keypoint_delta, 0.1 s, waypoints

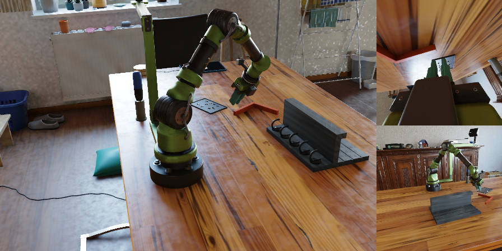R 164 618 1492, -38 84 38, -78 -8 -62, 13. Camera 1447, -2 44 90, 100 4 0

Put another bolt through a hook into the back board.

R487537515479464538479467537
